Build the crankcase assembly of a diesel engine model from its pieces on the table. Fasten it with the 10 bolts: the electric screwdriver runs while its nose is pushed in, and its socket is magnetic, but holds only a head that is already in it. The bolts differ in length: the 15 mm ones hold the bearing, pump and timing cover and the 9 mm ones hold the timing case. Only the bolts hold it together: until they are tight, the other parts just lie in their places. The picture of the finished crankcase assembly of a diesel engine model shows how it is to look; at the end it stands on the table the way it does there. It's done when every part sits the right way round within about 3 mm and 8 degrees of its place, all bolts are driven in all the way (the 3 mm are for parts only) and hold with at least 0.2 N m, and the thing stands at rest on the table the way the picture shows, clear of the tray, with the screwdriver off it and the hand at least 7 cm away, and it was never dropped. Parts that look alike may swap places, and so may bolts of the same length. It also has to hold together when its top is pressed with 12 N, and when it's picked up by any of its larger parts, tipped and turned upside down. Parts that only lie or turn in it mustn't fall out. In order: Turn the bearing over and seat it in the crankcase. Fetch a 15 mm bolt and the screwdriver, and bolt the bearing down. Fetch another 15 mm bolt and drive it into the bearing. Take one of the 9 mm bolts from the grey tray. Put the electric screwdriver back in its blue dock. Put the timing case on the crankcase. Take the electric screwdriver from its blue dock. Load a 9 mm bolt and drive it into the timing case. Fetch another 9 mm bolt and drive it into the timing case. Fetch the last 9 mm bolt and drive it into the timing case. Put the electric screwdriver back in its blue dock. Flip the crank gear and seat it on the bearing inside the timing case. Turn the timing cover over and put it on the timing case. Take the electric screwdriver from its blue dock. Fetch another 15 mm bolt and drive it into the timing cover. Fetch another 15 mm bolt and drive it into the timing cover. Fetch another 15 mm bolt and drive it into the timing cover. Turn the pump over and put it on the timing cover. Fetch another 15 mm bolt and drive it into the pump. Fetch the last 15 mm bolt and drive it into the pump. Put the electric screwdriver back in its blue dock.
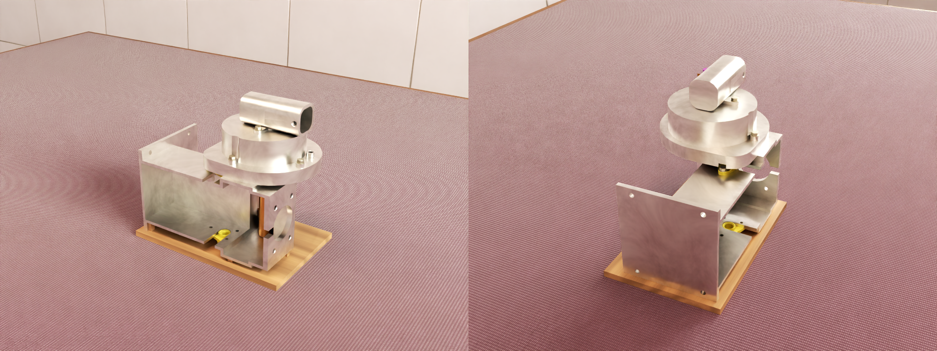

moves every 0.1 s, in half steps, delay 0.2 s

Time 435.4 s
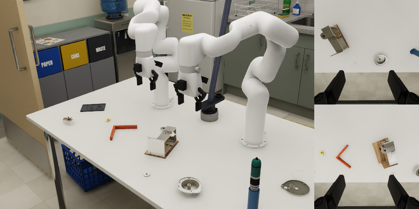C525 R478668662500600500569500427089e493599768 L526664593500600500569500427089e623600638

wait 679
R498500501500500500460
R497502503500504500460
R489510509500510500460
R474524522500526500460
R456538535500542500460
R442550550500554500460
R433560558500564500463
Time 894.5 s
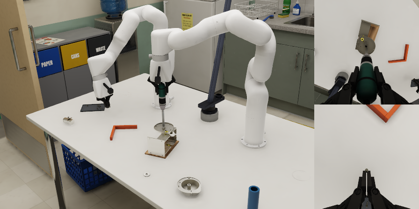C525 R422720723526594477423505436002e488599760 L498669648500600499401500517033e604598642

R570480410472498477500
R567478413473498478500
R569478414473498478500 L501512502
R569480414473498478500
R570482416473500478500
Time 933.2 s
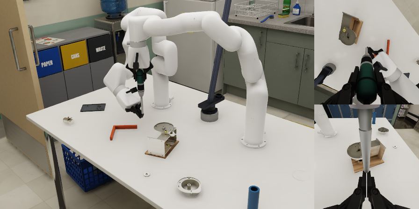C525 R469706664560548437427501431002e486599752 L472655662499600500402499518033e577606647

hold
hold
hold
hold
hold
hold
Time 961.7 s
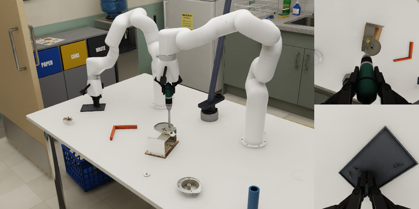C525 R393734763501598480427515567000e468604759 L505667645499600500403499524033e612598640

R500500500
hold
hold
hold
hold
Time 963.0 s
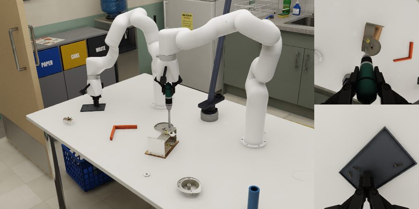C525 R394734763501598480427515567000e468604759 L505667645499600500403499524033e612598640

hold
hold
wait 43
R500500500
R500498500 L500500500
R500492500 L500504500
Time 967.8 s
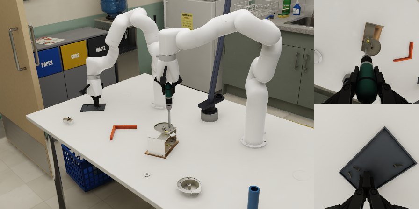C525 R394734763501598480427515567000e468604759 L505667645499600500403499524033e612598640

R501482502500500500514 L500506500
R501478504500500500510 L500510500
R501480504 L500512500
R501488504 L500514500
hold
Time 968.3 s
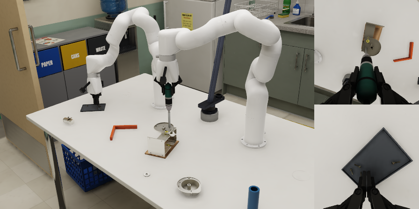C525 R394730764501598480427515567010e471602760 L505668645500600500403500524033e612598640

hold
L502512499
hold
hold
hold
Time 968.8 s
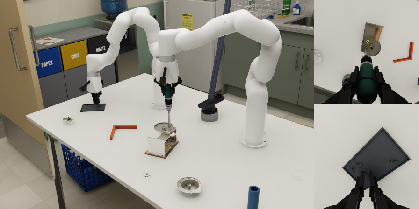C525 R394729764501598480427515567010e471602760 L505668645499600499403500524033e612598640

hold
L501512502
hold
hold
hold
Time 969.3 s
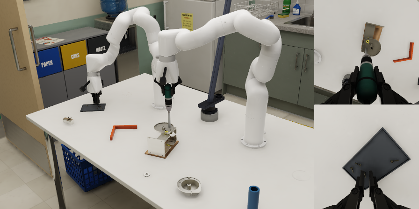C525 R394729764501598480427515567010e471602760 L505669645499600499403500524033e612598640

hold
L503512500
hold
hold
hold
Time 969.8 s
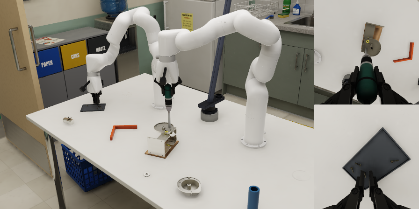C525 R394729764501598480427515567010e471602760 L505669645499600499403499524033e612598640

hold
hold
L501512502
hold
hold
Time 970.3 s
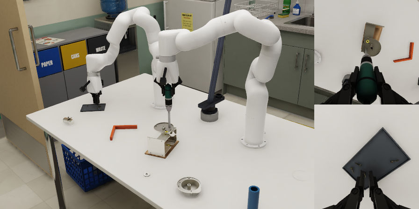C525 R394729764501598480427515567010e471602760 L505669645499600499403499524033e612598640

L503512500
hold
hold
hold
hold
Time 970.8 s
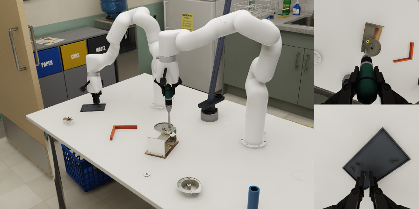C525 R394729764501598480427515567010e471602760 L505669645499600499403499524033e612598640

hold
hold
hold
L503508500
L501504502
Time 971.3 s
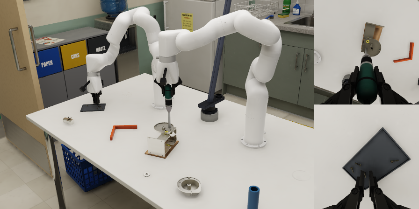C525 R394729764501598480427515567010e471602760 L505669644499600499403499524033e612598640

L501500502502498499500
L501498502502494499500
L503498500502490499500
L501498502502490499500
L501498502502494499500
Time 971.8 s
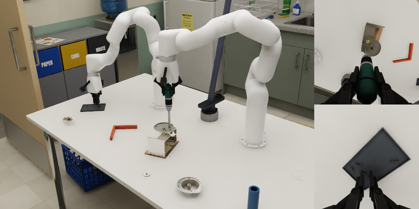C525 R394729764501598480427515567010e471602760 L505668645499600499402499520033e612598640

hold
hold
hold
hold
hold
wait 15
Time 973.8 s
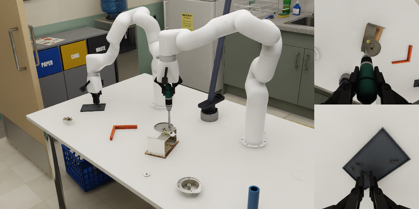C525 R394729764501598480427515567010e471602760 L505668645499600499402499518033e612598640

hold
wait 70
R500500500500502500503
R503500500503504500500
R504498502506506498500
R512496505513516494496
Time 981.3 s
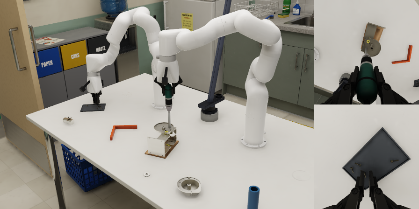C525 R394730764501598481428514568013e472602760 L505668645499600499402499518033e612598640

R521494509521526487500
R529496512531536484500 L501496502
R530496514535540483500 L500494500
R525502510528532486500 L500492500
R517506507519520491500 L500490500
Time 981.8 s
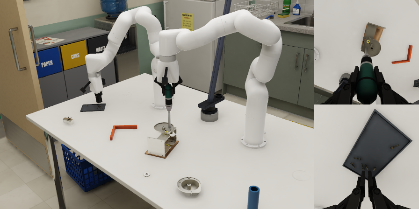C525 R400728766510600499448506586006e475601759 L505668645499600499402499518033e613598640

R510508502510510496500
L502494499
hold
hold
hold
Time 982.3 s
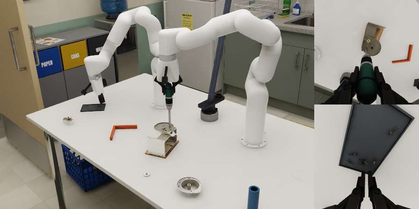C525 R402730767513599507457500590006e474601758 L506667645500600500402500518033e612598640

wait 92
R500500500500500500504
R497500500502500499500 L500496500
R494500502503500497500 L498492501
R484498503507500496500 L498480501
R476496505512500492500 L500468500
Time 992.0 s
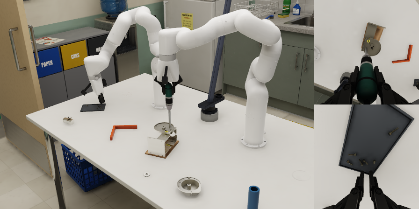C525 R401730767514599508457499590010e473602758 L505666645499600500402500518033e612598640

R473496505513500491500 L502470499
R476498505512500492500 L499478498
R485500505509500495500 L500490500
R491500502
hold
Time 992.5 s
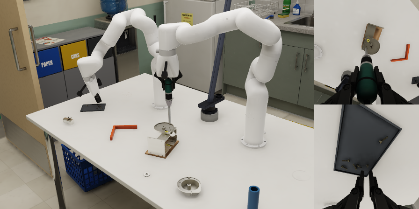C525 R396729769520596517457493590010e467604754 L506661645500600500402500518033e612598640

hold
R500500500
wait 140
R500504500
R503508500
R504514502500502500500
R504518502500504500500
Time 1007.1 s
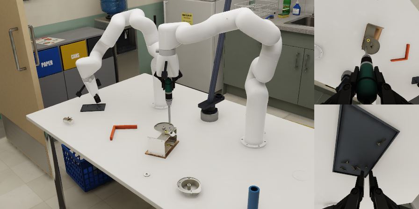C525 R396730769520596518457493590010e466605754 L506661645500600500402500518033e612598640

R505518503
R504516502
R501510502
R501508502
hold
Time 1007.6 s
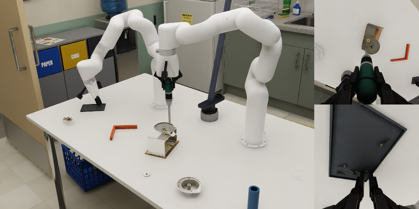C525 R396734769521596517458493591010e464606753 L505661645499600500402500518033e612598640

R501502502
hold
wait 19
R500500500500500500490
hold
hold
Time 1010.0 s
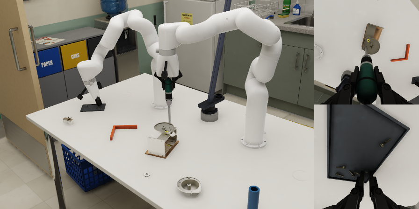C525 R397734770520596517458493591010e463606753 L506661645500600500402500518033e612598640

hold
hold
hold
hold
hold
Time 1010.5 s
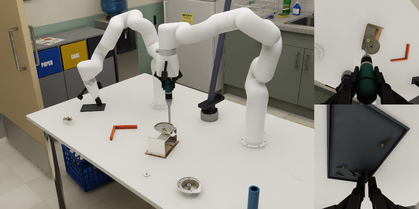C525 R397734770520596517458493591006e463606753 L505661645500600500402500518033e612598640

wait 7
R500498500
R500496500
R496490498
R490484495
R478484487
R463492479
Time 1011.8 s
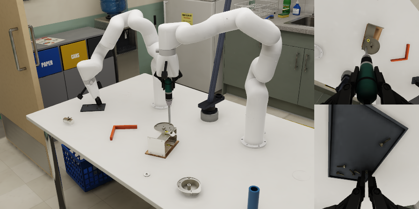C525 R396733769520596517458493591006e464606753 L506661645500600500402500518033e612598640

R461502476502500499500
R467508481
R482512489
R492512497
R497510500
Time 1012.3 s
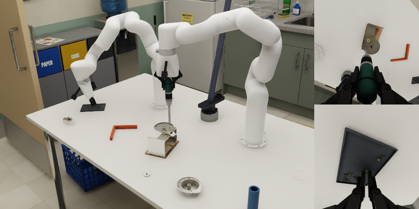C525 R388733764521596518458492591006e459609750 L506661645499600500402499518033e612598640

hold
hold
hold
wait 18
R500500500500500500514
R500500500500500500504
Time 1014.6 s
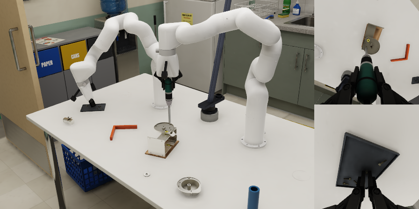C525 R387734764521596518459492591006e458609750 L505661645500600500402500518033e612598640

hold
hold
hold
hold
hold
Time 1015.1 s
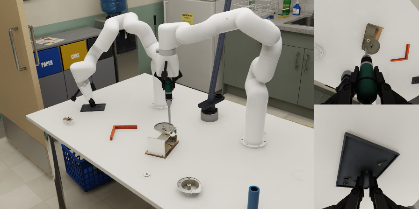C525 R387734764521596518459492591010e458609750 L506661645500600500402500518033e612598640

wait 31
R501502502498500501500
R501502502495498504500
R505502503488496510500
R505502503482494519500
R508504506480494520500
R507504505483496517500
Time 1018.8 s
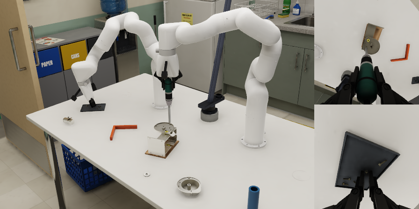C525 R388735765513599511457496590010e461607753 L505661645500600500402500518033e612598640

R504504505488498510500
hold
R500502497
hold
hold
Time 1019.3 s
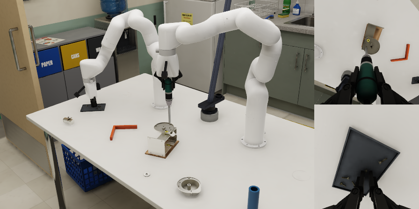C525 R389735766505600502455500589010e464605756 L506661645500600500402500518033e612598640

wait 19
R500502500500500500490
hold
hold
hold
R500502500
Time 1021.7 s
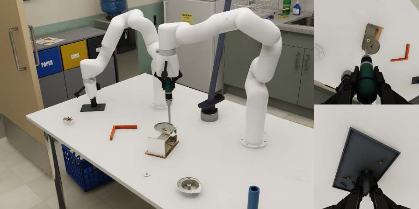C525 R389735766505600502455500589004e464605756 L506661645500600500402500518033e612598640

R500496500
hold
R497502500
hold
hold
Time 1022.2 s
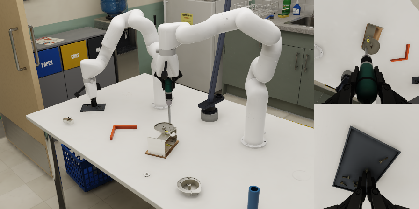C525 R389735766505600502455500589002e464605756 L505661645499600500402500518033e612598640

hold
R500502500
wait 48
R500500500
R502494499500498500500
R506480492499496498500
R514468483495490497500
R531466460487478491500
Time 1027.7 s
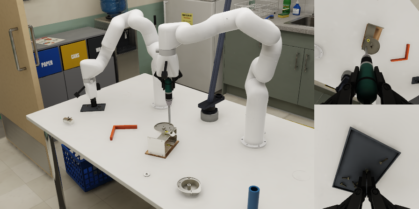C525 R390734765505600502454501589002e465605756 L506661645500600500402500518033e612598640

R550474438478466484500
R561478421473458484500
R568482417469456482500
R572482412464454483500
R570482410463454485500
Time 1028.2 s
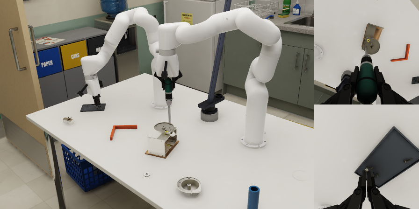C525 R402727749518598487431522569002e474601758 L505661645500600500402500518033e612598640

R570480410463454487500
R571480407460456490500
R569480409457458493500
R572480409455458494500
R572480409454460495500
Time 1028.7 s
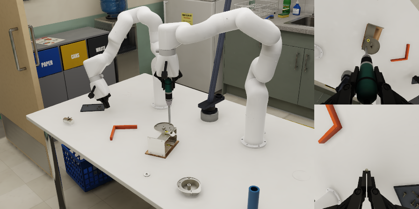C525 R419723728534588468415544530002e479600758 L505661645500600500402500518033e612598640

R570482413452462496500
R572482412451464498500
R573480410449466502500
R569480414447470503500
R569480414447472503500
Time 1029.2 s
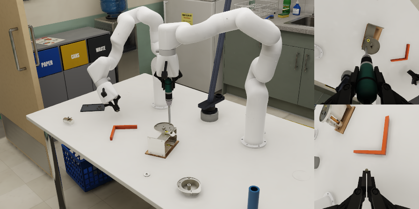C525 R437718705551570450414547479002e480600756 L506661645500600500402500518033e612598640

R570482416446474505500
R572480412446476507500
R569482414446480507500
R569482414447482509500
R561490426456488507500
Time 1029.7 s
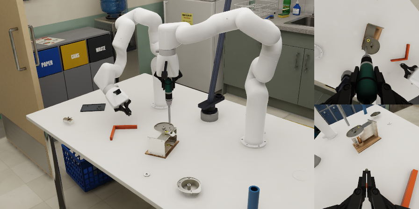C525 R457712680563544435423519439002e476601751 L506661645499600500402500518033e612598640

R553494439467492505500
R539502456481496503500
R528504468
R510506484498502501500
R506504492
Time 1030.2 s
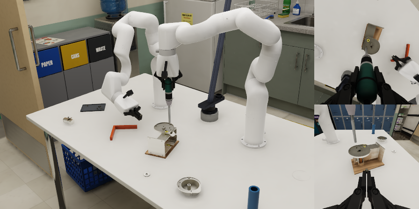C525 R469711665566530431428499431002e473604746 L506661645500600500402500518033e612598640

hold
hold
hold
R500500500
hold
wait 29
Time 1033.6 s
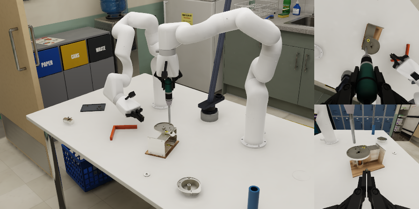C525 R469711664566530431428499431002e473604745 L505661645500600500402500518033e612598640

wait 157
L498496501
L494496502
L481492509
L463488519
L440480531
L424476537
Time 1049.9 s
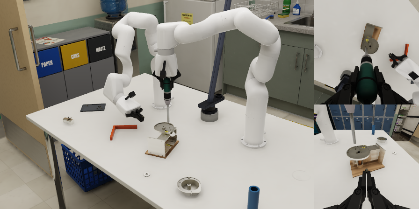C525 R469711664566530431428499431002e473604745 L500659647500600500402500518033e608598641

L413474543
L412474545
L413478546
L423484540498500501500
L444494527
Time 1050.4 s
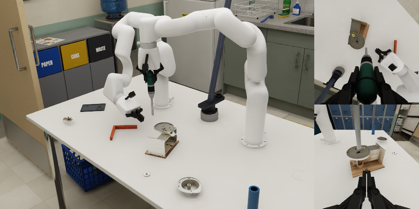C525 R469711664566530431428499431002e473604745 L478654659500600500402500518033e585602645

L466504513
L484508506
hold
L498500501
L500498500
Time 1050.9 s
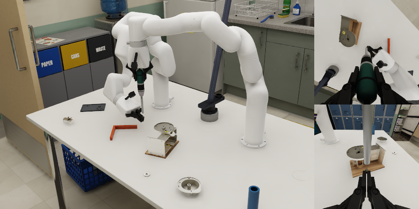C525 R469711664566530431428499431002e473604745 L472655662500600499402500518033e576606646

hold
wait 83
R500496500 L500498500500498500500
R500492500 L500498500500496500500
R500486500 L500498500500494500500
R500484500502500499500 L500498500500492500500
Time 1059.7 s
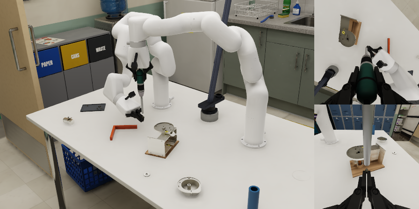C525 R469711664566530431428499431002e473603745 L472655662499600499401500517033e576606646

R500484500 L500498500500490500500
R500486500 L500498500500490500500
R500490500
R497494500 L500498500500502500500
R499496498 L500498500500524500500
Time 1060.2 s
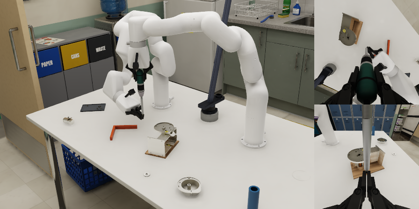C525 R469707664566530431428500431002e476602747 L472655662499600499400499509033e576606646

R497498497 L500498500500544500500
R500498497 L500498500500554500500
L500500500500550500500
R501500502 L500500500502516499500
L500498500502480499500
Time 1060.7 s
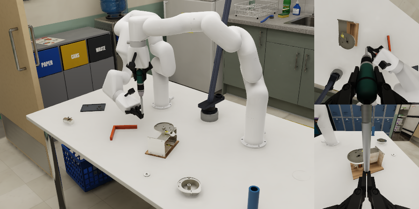C525 R469706664566530431428499431002e476602747 L472655662499600499409500543033e576606646

L498498501500456500500
R498498501 L501496502500448500500
R497498500 L500496500501466502500
L500498497501494502500
R500500497 L500498500502516499500
